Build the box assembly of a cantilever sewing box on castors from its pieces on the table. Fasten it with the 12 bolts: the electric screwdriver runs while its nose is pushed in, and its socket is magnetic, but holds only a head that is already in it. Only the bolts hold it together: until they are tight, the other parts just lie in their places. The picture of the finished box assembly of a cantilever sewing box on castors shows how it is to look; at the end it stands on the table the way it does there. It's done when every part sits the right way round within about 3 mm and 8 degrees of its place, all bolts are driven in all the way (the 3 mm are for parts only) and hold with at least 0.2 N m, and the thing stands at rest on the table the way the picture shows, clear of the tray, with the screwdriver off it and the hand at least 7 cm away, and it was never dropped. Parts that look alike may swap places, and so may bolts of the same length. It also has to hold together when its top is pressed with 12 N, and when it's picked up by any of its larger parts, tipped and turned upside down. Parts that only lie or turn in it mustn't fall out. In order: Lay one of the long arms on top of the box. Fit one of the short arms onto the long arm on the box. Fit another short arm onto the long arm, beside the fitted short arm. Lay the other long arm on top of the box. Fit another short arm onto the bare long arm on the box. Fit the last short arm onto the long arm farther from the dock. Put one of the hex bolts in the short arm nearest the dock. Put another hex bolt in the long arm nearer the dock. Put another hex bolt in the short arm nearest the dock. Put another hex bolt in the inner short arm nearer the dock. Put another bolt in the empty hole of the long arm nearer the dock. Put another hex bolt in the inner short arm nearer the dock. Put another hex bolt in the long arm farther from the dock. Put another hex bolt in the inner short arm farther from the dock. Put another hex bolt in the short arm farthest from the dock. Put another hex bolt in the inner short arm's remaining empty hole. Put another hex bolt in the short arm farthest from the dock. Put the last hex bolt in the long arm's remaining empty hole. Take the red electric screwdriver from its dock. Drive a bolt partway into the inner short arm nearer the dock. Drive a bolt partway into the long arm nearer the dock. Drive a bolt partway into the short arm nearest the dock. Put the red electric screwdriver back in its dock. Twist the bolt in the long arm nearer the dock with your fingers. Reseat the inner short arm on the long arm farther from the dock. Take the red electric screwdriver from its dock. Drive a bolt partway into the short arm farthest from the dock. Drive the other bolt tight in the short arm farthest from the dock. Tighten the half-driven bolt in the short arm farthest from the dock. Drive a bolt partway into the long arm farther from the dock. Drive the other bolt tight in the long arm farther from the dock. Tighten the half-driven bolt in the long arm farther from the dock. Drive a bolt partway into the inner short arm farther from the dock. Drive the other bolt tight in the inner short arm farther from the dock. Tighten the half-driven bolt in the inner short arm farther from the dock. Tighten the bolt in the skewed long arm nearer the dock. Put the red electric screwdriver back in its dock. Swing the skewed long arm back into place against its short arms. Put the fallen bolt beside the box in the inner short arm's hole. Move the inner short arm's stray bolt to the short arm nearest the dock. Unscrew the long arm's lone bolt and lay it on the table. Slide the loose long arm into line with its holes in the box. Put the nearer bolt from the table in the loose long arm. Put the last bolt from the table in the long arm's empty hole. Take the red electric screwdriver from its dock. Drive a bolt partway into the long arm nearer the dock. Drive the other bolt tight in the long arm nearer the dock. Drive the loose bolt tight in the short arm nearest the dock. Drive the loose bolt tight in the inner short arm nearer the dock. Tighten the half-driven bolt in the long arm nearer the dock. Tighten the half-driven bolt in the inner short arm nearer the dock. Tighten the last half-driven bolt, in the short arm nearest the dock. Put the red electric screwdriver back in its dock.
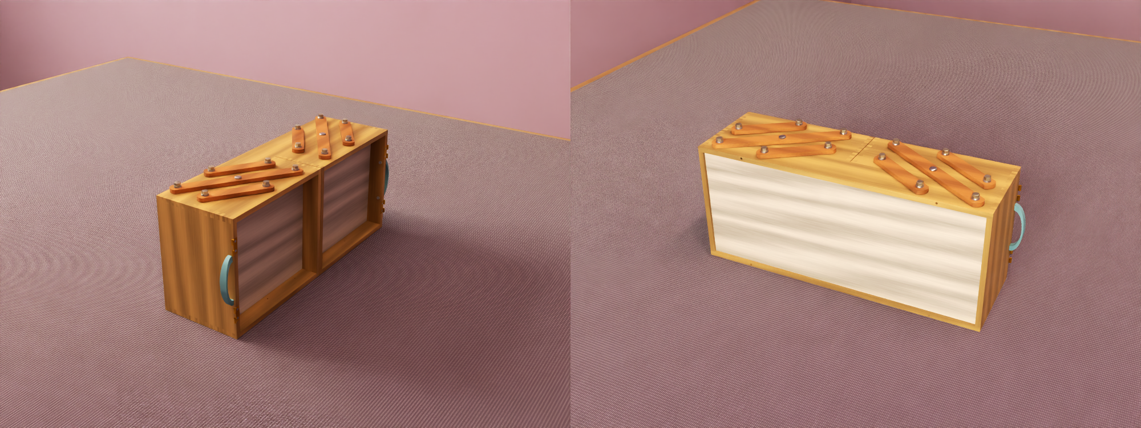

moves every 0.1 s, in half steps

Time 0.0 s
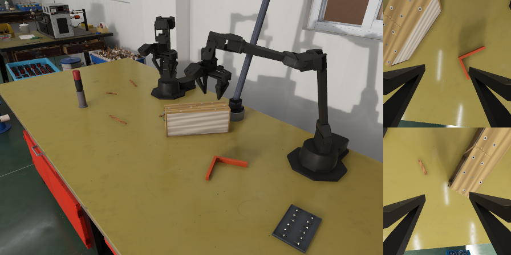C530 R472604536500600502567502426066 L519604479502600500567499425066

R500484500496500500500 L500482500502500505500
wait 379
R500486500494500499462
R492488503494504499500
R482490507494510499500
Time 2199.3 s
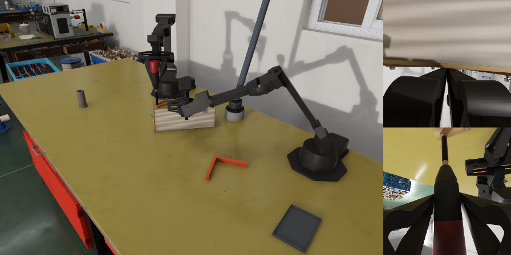C530 R463602518496569428600505499036 L496639533498540591400496499000

R508448486
R511452485
R510456487491498500500
hold
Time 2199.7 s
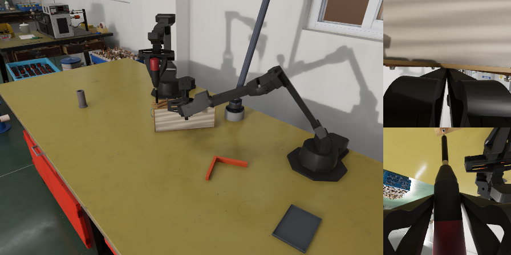C530 R463600517496569428600506500036 L496639533498540591400496499000

hold
hold
R506464492
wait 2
R506464492
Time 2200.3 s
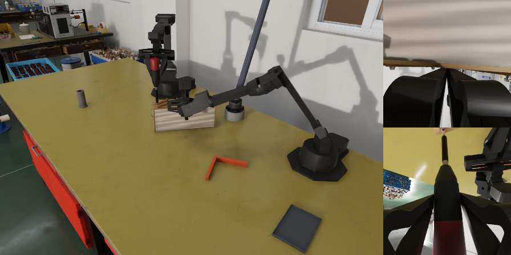C530 R464599517496569428600506500036 L496639533498540591400496499000

hold
hold
hold
hold
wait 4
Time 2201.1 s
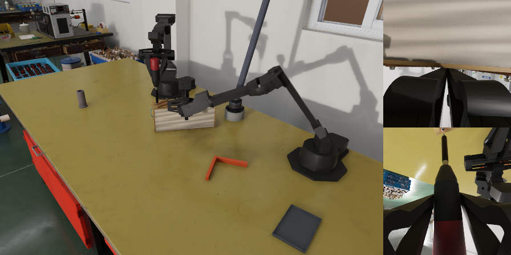C530 R464599517496569428600506500036 L496639533498540591400496499000

hold
hold
hold
hold
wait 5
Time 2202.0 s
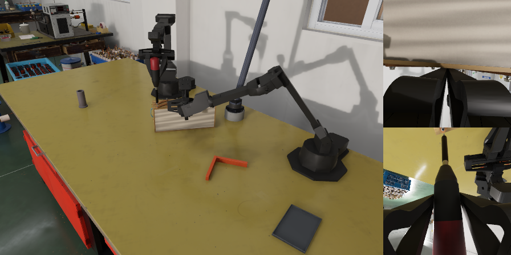C530 R464599517496569428600506500036 L496639533498540591400496499000

hold
hold
hold
hold
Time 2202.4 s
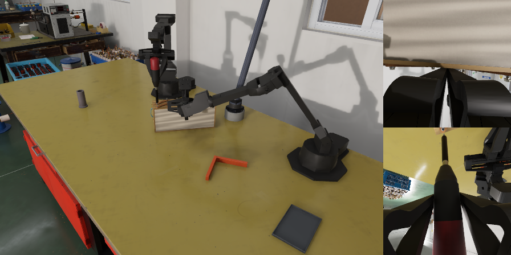C530 R464599517496569428600506500036 L496639533498540591400496499000

hold
hold
hold
hold
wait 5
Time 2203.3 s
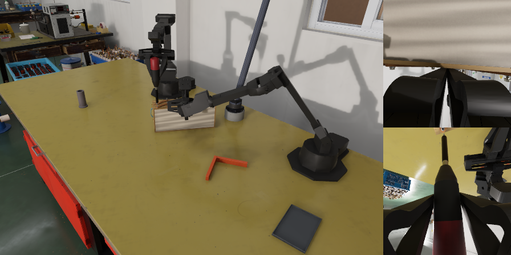C530 R464599517496569428600506500036 L496639533498540591400496499000

hold
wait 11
R503468493
R498476495493500501500
R492482494494502499500
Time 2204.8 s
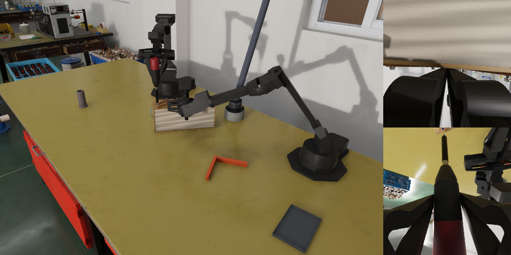C530 R464599517496569428600506500036 L496639533498540591400496499000

R483490494494504499500
R476494494494506499500
R472496494
R477496497
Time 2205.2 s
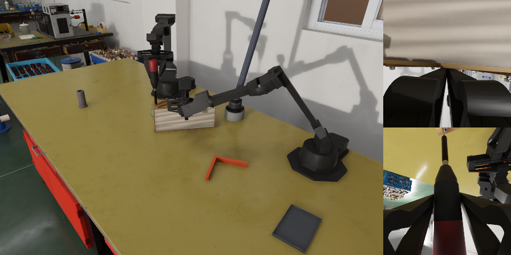C530 R462600516495569428600506499036 L496639533498540591400496499000

R486492496
R495488498
R503482499491500500500
R506476501
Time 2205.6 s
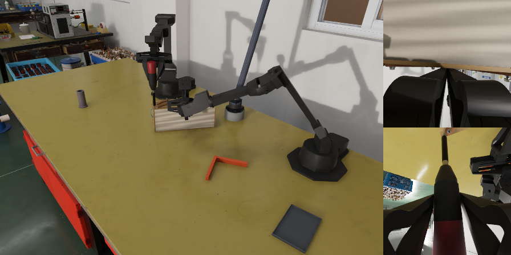C530 R460603516494570428600506498036 L496639533498540591400496499000

R510472502489498500500
R514470504
R514470504491496500500
R515470505
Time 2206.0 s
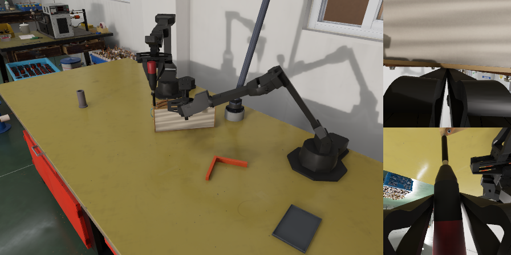C530 R460603516494569428600506497036 L496639533498540591400496499000

R514468504491496500500
R512464503
R508456501489498500500
R506446501
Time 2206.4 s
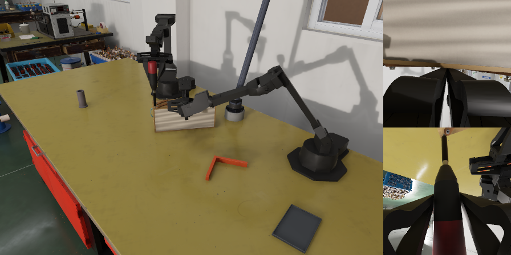C530 R461603517495569428600506498036 L496639533498540591400496499000

R506438501
R509428500487498501500
R515424500484496502500
R520424500
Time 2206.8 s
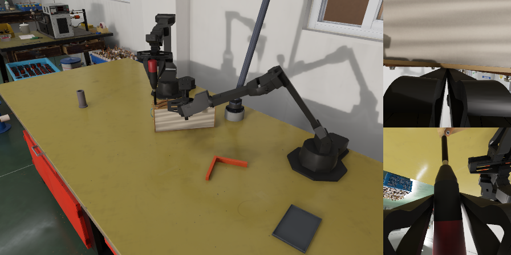C530 R461601517495570428600505498036 L496639533498540591400496499000

R520428500
R515432500487496501500
R511438500
hold
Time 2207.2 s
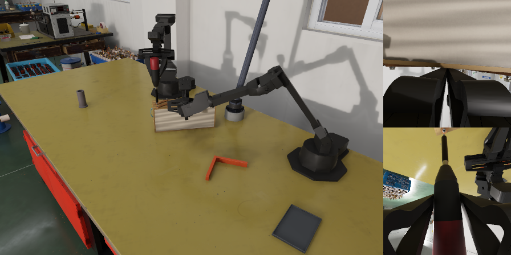C530 R463599517496569428600506500036 L496639533498540591400496499000

hold
hold
hold
hold
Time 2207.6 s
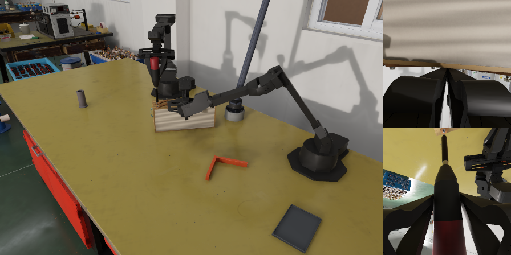C530 R463599517496570428600506500036 L496639533498540591400496499000

hold
hold
hold
hold
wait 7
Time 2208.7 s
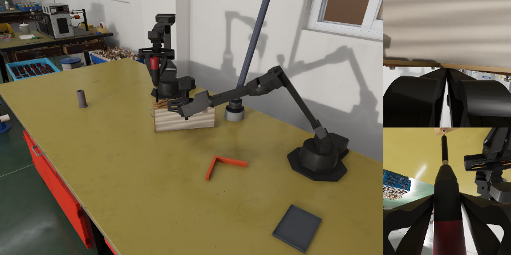C530 R463598517496570428600506500036 L496639533498540591400496499000

hold
hold
hold
hold
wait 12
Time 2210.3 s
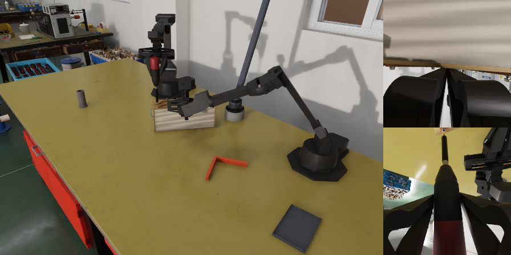C530 R463598517496569428600506500036 L496639533498540591400496499000

hold
hold
hold
hold
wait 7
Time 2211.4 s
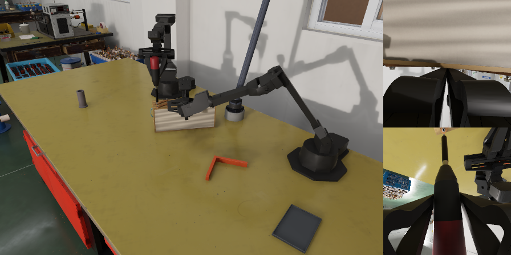C530 R463598517496569428600506500036 L496639533498540591400496499000

hold
hold
hold
hold
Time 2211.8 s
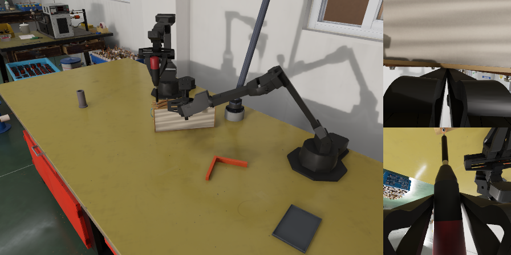C530 R463598517496569428600506500036 L496639533498540591400496499000

hold
hold
R501460498489498500500
R493478497491500500500
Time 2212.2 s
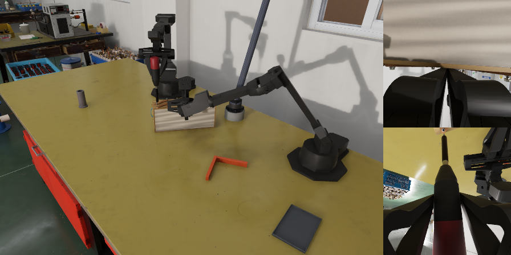C530 R464598517496569428600506500036 L496639533498540591400496499000

R486486496494500499500
R485490495
R486492496496502500500
R491490496
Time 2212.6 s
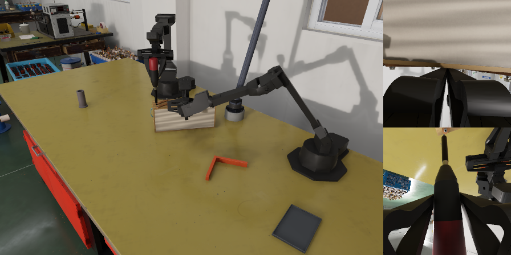C530 R462599517496570428600505500036 L496639533498540591400496499000

R495488498
R497488497
R497488497
R495488496
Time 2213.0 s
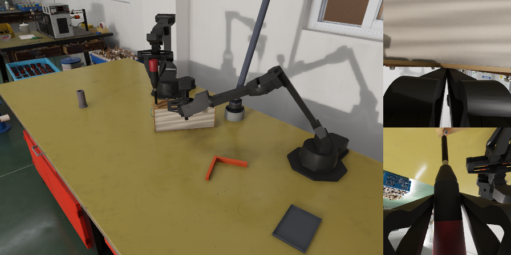C530 R462601517496570429600506500036 L496639533498540591400496499000

R497490497
R497490497
R497488497
R495488496
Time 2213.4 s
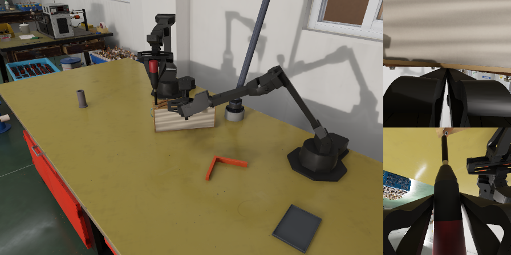C530 R462602517496569428600506500036 L496639533498540591400496499000

hold
R496490498
hold
hold
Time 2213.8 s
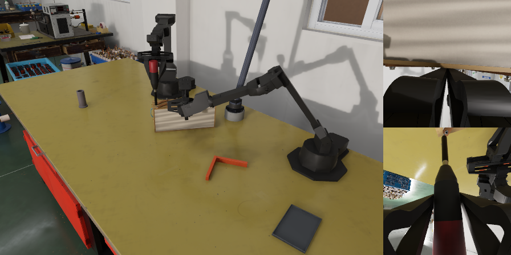C530 R462602517496569428600506500036 L496639533498540591400496499000

R496490500
hold
hold
hold
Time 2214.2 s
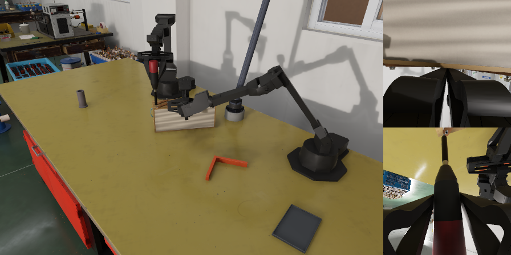C530 R462602517496569427600506500036 L496639533498540591400496499000

hold
hold
R496488500
R495478498493502501500
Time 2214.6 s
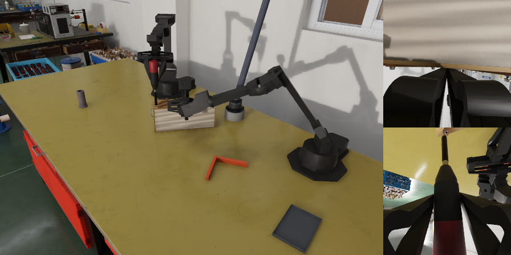C530 R462602517496569427600506500036 L496639533498540591400496499000

R496464494491500500500
R495454496488500501500
R495444498487500501500
R495440498
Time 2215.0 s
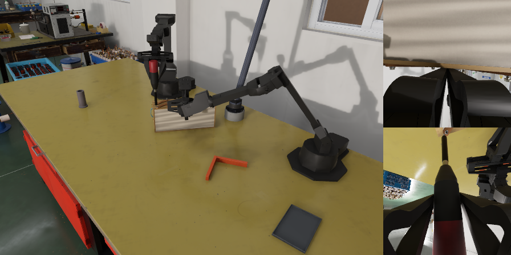C530 R462601517496569428600506500036 L496639533498540591400496499000

R494438499
R497446503
R498456505488500501500
R499462506
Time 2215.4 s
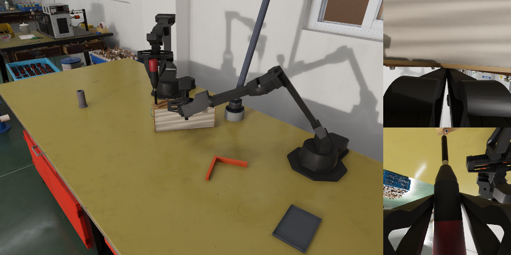C530 R462600517496569427600506500036 L496639533498540591400496499000

R499468506
R499470506
R500468504
R500466504
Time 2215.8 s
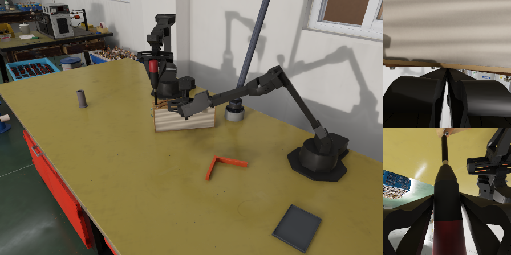C530 R462602517496569427600506500036 L496639533498540591400496499000

R501466503
R501468503
hold
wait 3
R501470503
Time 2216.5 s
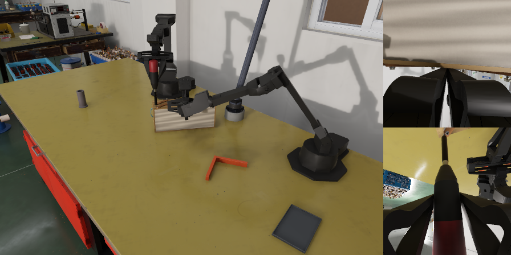C530 R462602517496568427600506500036 L496639533498540591400496499000

hold
hold
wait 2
R501466503
R500460500489500500500
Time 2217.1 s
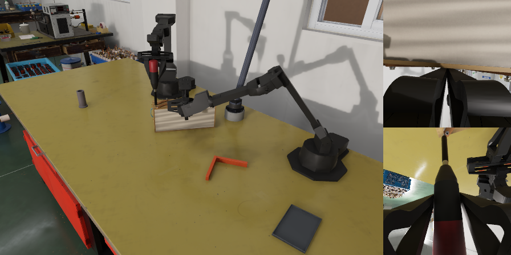C530 R462602517496568427600506500036 L496639533498540591400496499000

R502454496
R502454495
R504456491
R507458490
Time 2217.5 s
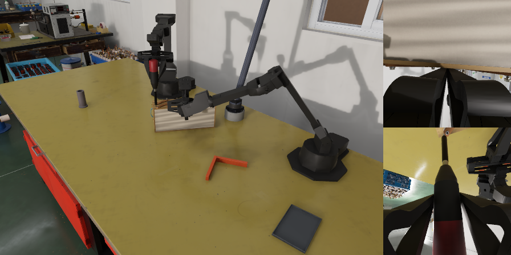C530 R462601517496568427600506500036 L496639533498540591400496499000

R506460492
R505462498
R503462503
R502464505
hold
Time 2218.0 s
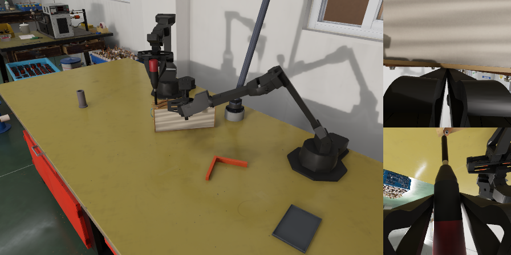C530 R462601518496568427600506500036 L496639533498540591400496499000

R500466504
R499466502
hold
R499468502
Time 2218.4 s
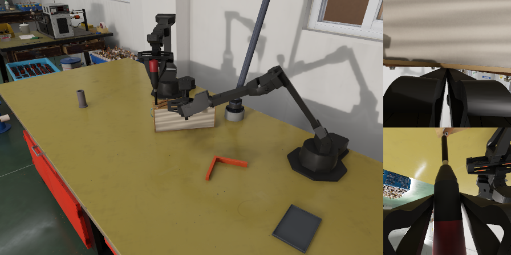C530 R462602518496568427600506500036 L496639533498540591400496499000

hold
R499470502
hold
hold
hold
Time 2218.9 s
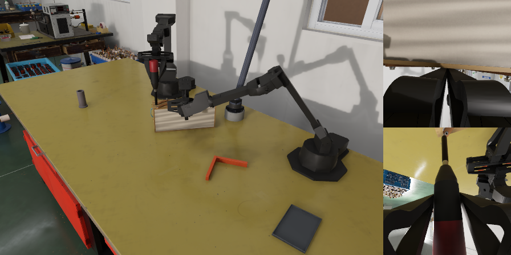C530 R463602518496567426600506500036 L496639533498540591400496499000

hold
hold
hold
hold
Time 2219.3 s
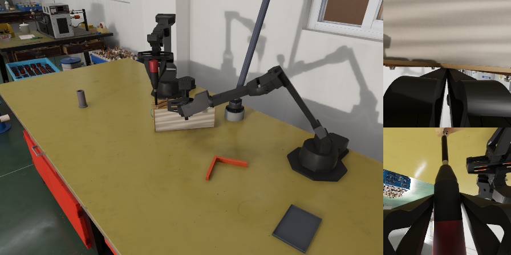C530 R463602518496567426600506500036 L496639533498540591400496499000

hold
hold
hold
hold
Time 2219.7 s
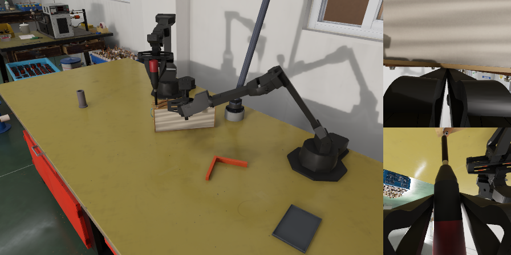C530 R463602518496567426600506500036 L496639533498540591400496499000

hold
hold
hold
hold
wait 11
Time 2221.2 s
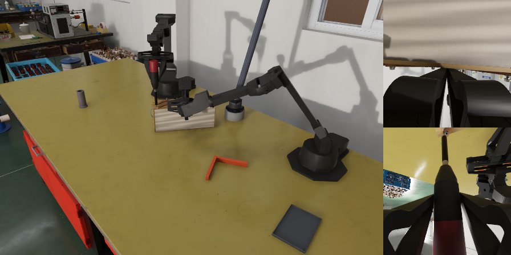C530 R463602518496567426600506500036 L496639533498540591400496499000

hold
hold
hold
hold
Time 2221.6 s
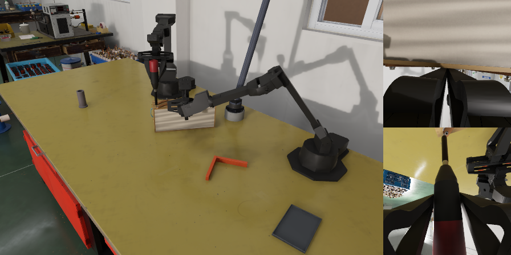C530 R462602518496567426600506500036 L496639533498540591400496499000

hold
hold
hold
hold
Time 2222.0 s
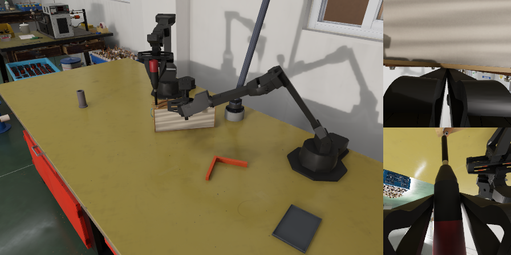C530 R462602518496567426600506500036 L496639533498540591400496499000

hold
hold
hold
hold
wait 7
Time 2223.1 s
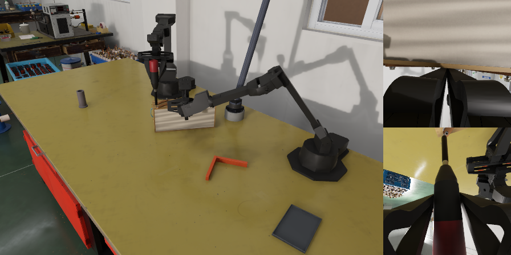C530 R462602518496567426600506500036 L496639533498540591400496499000

hold
hold
hold
hold
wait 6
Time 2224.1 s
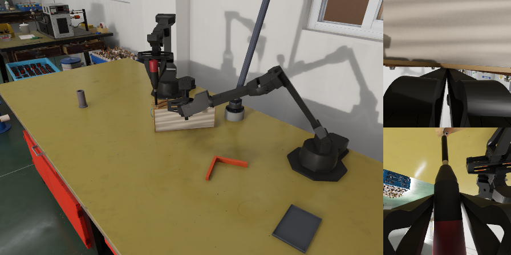C530 R462602518496567426600506500036 L496639533498540591400496499000

hold
hold
hold
hold
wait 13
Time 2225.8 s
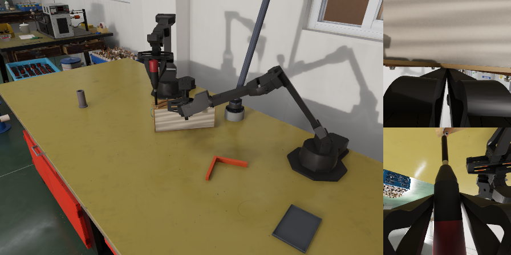C530 R462602518496567426600506500036 L496639533498540591400496499000

hold
hold
hold
hold
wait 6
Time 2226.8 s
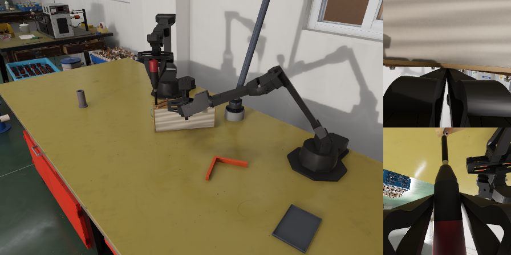C530 R462602518496567426600506500036 L496639533498540591400496499000

hold
hold
hold
hold
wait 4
